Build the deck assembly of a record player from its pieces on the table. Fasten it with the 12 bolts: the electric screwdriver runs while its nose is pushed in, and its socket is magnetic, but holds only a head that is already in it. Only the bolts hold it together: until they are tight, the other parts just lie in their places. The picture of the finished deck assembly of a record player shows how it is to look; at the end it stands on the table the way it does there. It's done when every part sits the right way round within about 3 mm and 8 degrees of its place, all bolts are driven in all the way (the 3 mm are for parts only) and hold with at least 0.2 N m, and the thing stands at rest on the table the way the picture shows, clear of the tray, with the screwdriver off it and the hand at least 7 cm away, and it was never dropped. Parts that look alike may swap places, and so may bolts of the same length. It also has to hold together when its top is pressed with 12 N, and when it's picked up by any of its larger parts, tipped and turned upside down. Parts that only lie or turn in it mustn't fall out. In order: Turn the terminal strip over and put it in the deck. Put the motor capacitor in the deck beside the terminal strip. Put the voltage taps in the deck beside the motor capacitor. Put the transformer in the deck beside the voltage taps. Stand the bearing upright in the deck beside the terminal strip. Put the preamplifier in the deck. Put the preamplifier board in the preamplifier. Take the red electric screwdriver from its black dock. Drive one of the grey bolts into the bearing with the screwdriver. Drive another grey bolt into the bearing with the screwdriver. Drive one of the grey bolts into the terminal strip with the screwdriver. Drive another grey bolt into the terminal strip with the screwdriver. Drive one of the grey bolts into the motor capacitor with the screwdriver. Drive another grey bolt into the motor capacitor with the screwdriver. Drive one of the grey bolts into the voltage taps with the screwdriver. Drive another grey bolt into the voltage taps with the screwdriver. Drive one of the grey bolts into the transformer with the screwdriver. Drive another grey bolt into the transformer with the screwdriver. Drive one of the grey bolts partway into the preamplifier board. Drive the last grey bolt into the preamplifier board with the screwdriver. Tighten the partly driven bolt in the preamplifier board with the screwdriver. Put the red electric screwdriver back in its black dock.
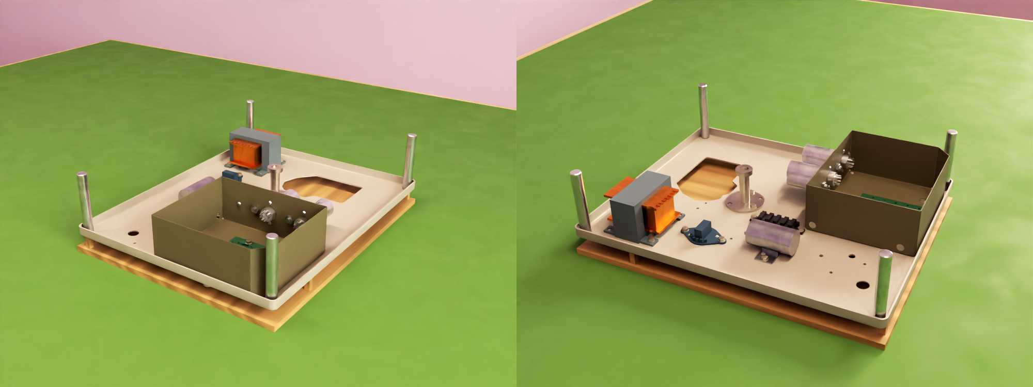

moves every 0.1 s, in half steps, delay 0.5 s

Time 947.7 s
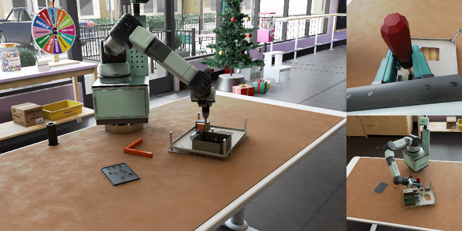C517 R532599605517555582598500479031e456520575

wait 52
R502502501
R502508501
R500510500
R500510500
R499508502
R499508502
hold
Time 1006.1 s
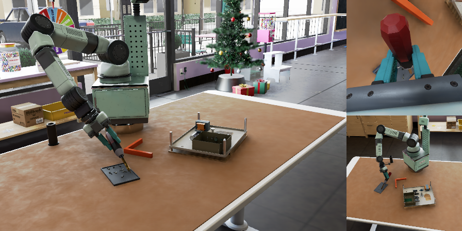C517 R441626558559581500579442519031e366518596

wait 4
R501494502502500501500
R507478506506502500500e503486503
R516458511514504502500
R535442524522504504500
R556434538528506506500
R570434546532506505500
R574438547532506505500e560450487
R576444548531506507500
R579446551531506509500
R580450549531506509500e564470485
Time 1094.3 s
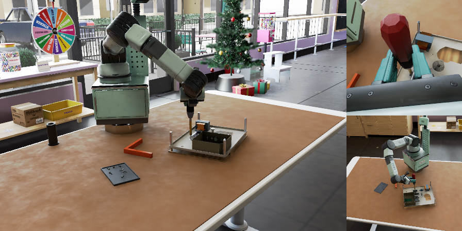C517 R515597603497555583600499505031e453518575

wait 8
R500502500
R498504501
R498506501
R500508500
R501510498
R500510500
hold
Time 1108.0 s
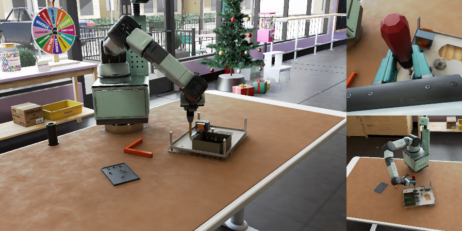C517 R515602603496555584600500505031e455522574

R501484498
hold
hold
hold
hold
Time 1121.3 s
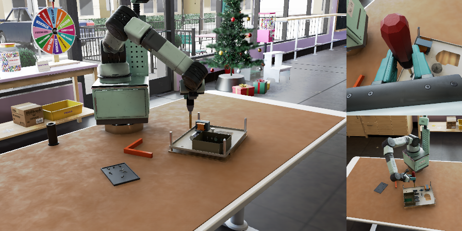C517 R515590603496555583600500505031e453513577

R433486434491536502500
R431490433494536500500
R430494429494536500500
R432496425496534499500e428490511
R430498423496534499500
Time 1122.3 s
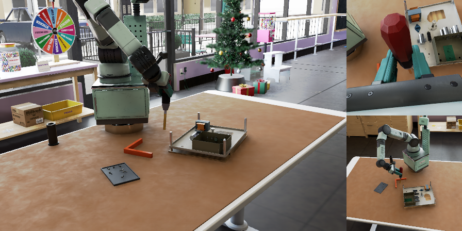C517 R489581578534568565589500453031e420493584

R432518423506532493500e443542490
R432524423507532491500
R432534429509532490500
R440540440509530490500
R461540460508522492500
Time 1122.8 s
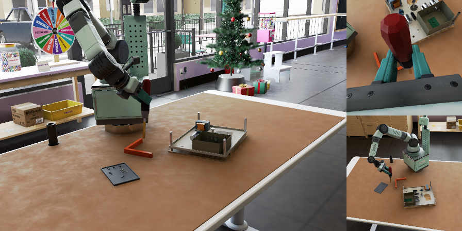C517 R470583558554566552570498429031e405497585

R479536478506514493500
R496520493
hold
R500498500500500500500
hold
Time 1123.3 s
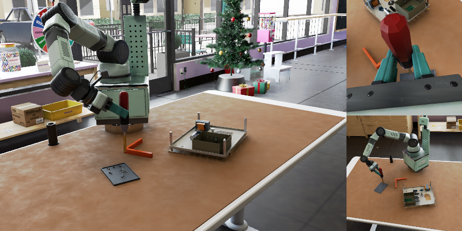C517 R453590539572558538547499412031e392510582

hold
hold
hold
hold
hold
hold
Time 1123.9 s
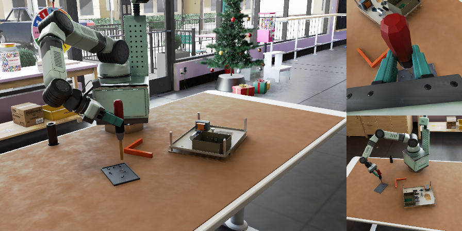C517 R450595537576555535542500409031e390515580

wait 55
R509498505496502505500
R521496508494502513500
R536496514492502523500
R545500517490502530500
R554506521487502534500
R556512522486502536500
R556520522486504536500
R556524522484504535500
R552528521484504535500
R553530519484504535500
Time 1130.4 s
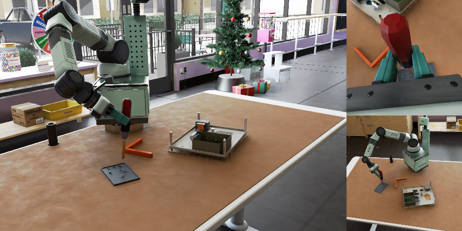C517 R457595539567568530540501408031e397505582

R551536518485504537500
R547538517486504536500
R545540517484502535500
R541542516484504535500
R540546513484504537500
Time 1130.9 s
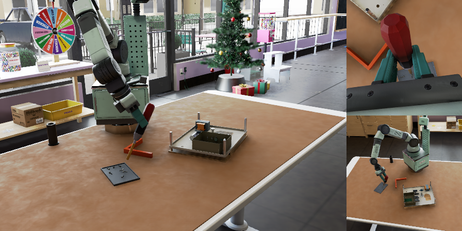C517 R471601544543589518537501407031e418492585

R535550510484504535500
R531552509482504534500
R524552504483504533500
R514542502486502527500
R502530499491502518500
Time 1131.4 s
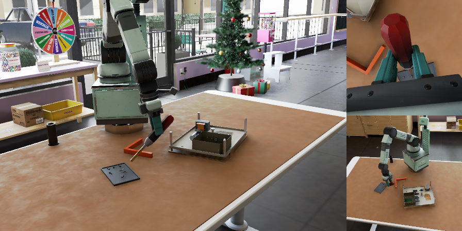C517 R484611549513599505533500406031e449490590

R498516499495500509500
R498506499
hold
hold
hold
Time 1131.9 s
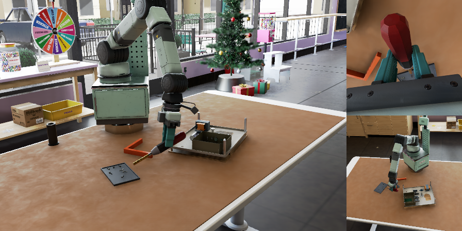C517 R491624550484598491531496405031e479500598

hold
hold
hold
R500498500499500502500
hold
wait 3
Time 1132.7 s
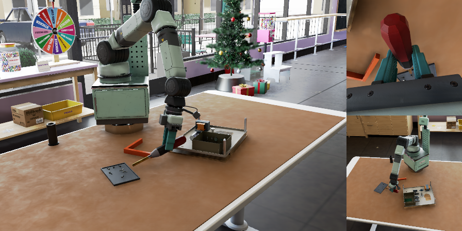C517 R491627550480597489531495405031e482503600

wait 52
R498498499
R490500497e490498493
R483502495
R479504494
R483504493
R483504493
R485504494
R487504496
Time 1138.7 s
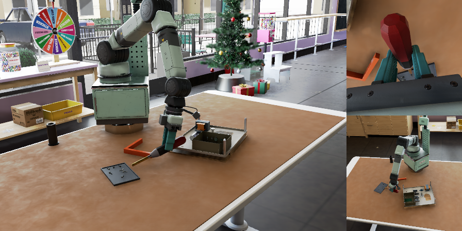C517 R490627550480597489531496405031e482503599

R488504497
R492502498
R495500496
R495498496
R492498498
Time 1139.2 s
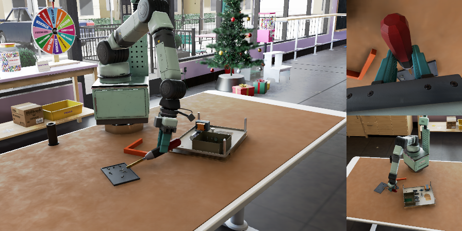C517 R485628548480597489531495405031e480503597

R490498497
R488500497
R484498498
R477498500
R474498497
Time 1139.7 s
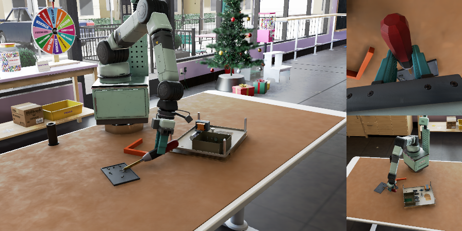C517 R483629548480597489531496405031e479504596

R470498496
R471498494
R471498492
R477498492
R481498493
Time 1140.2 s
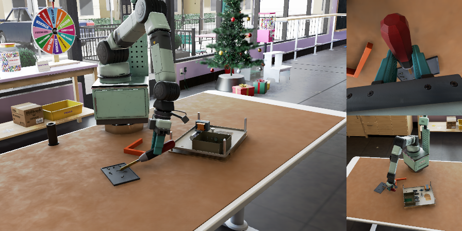C517 R479629547480597489531495405031e477503595

R489496495
R490494497
R494494498
R494496498
hold
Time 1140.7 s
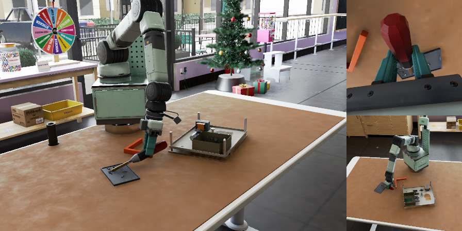C517 R472629546479597489531496405031e474502593

R499500498
R499502498
R498502499
R498500499
R498500499
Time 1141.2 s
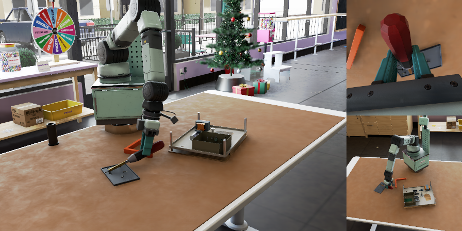C517 R470629545480597489531496405031e472502592

hold
hold
R498496499
hold
hold
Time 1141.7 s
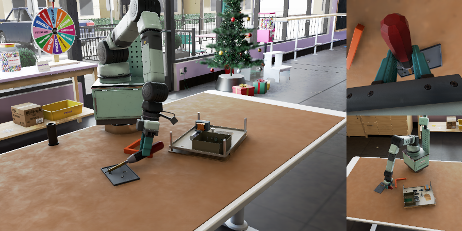C517 R469629545479597489531496405031e472502592

R500498500
R504496501
R508494502
R515492504
R519492505
R523490506
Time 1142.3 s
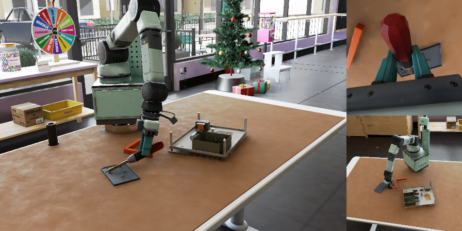C517 R469629545479597489531496405031e472502592

R525488509
R523488508
R517492507
hold
R504496501
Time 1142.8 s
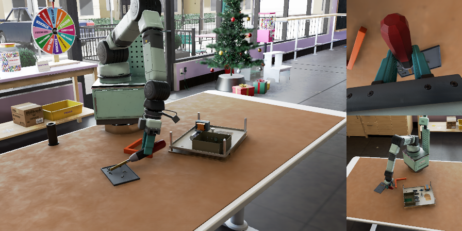C517 R472628545479597489531496405031e473501593

hold
R500498500
hold
hold
hold
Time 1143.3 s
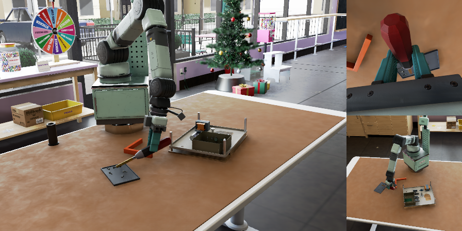C517 R476626547479597489531496405031e475500596

hold
hold
hold
hold
hold
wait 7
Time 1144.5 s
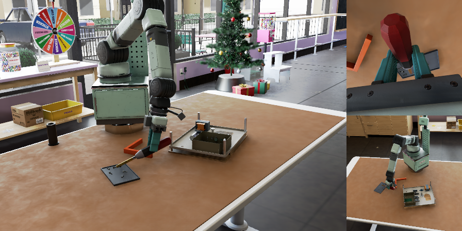C517 R476626547480597489531496405031e475500596

hold
hold
hold
hold
hold
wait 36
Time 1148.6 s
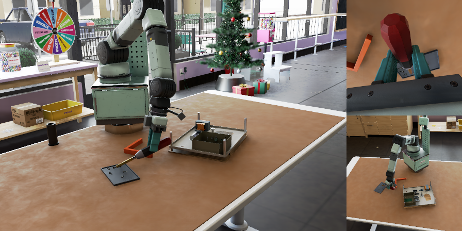C517 R476626547480597489531496405031e475500596

hold
hold
hold
hold
hold
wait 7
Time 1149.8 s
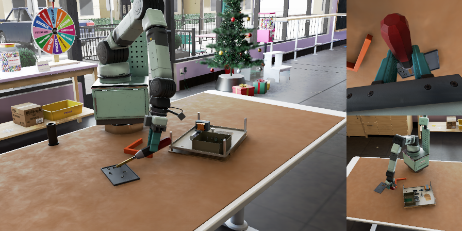C517 R476626547480597489531496405031e475500596

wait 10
R500496500
R501478504505498497500
R506454510510494494500
R521432522517488490500
R537420539525484486500
R550418551530482483500e438450506
R557424555528482483500
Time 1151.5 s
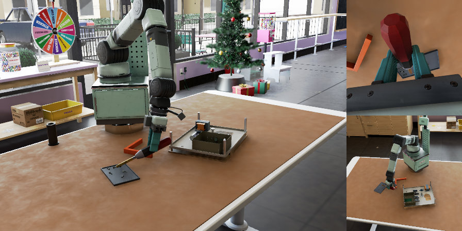C517 R476626547480597489531496405031e475500596

R563430557526482482500
R566434560526482480500
R566440560527482478500
R564446555527482478500
R564450555525482478500
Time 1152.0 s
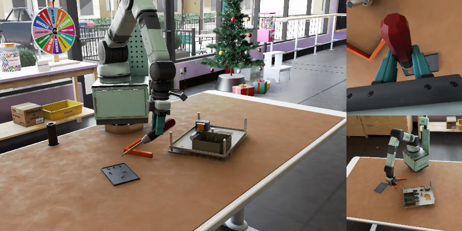C517 R483610555490599504541508409031e463489597

R564450555525482478500
R562454554523482477500
R558462551523484477500
R555468550521486477500
R555472550522486475500
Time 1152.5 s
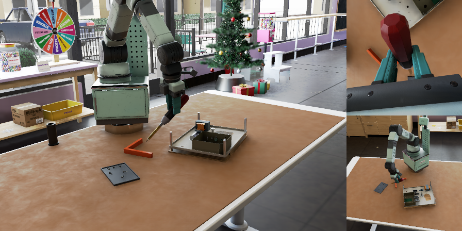C517 R499594569505597525557518420031e456483599

R553478550522486473500
R551486549522486473500e493530467
R545496548520486472500
R540506544521486470500
R525524538521488470500
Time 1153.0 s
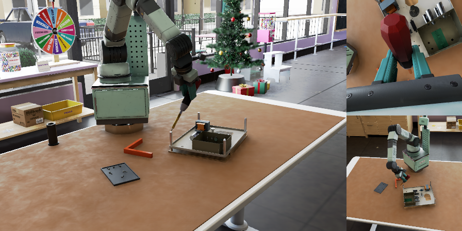C517 R515584583518587546572520434031e454484597

R505542526520490472500
R486552513517492476500
R473554501512494480500
R472548496505496489500
R478538498
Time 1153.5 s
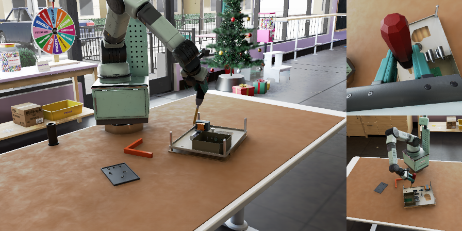C517 R528582596531571564584511447031e452492589

R488520499
R496506499
hold
hold
hold
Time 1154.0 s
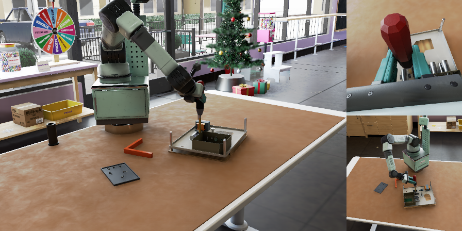C517 R525594599539555574589500454031e447506578

R500498500502500499500
hold
hold
hold
hold
hold
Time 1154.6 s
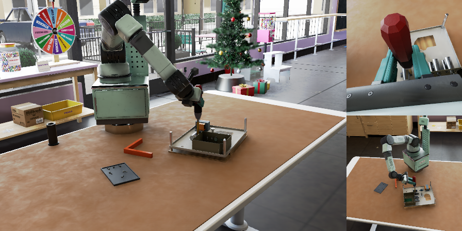C517 R523597599538555574589500454031e446508577

hold
hold
hold
hold
hold
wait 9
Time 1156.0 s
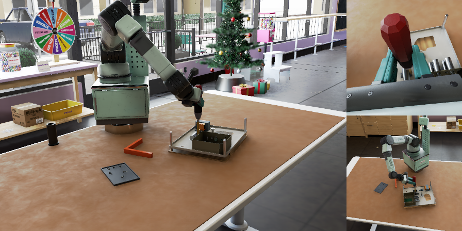C517 R523597599538555574589500454031e446508577

hold
hold
hold
hold
hold
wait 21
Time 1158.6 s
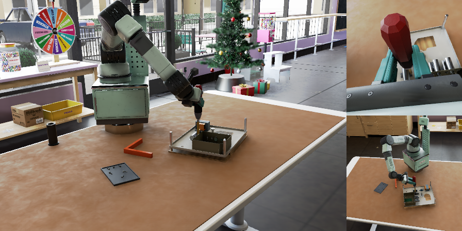C517 R523597599538555574589500454031e446508577

R500500500
R498502499
R498506499
R501508498
R501510498
R500510500
R500508500
hold
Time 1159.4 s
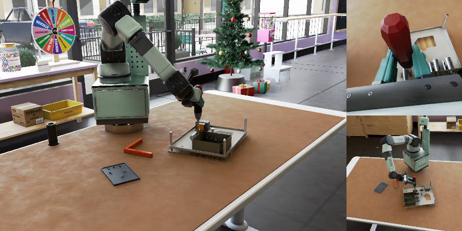C517 R523597599538555574589500454031e446509577

hold
hold
hold
hold
hold
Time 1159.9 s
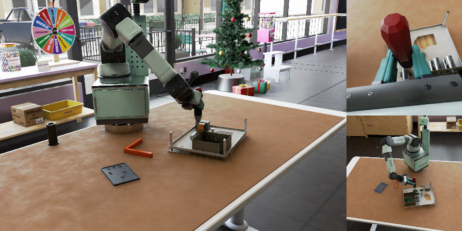C517 R523600599538555574589500454031e447511576

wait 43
R500500500
R500504500
R500508500
R500510500
R500510500
hold
hold
hold
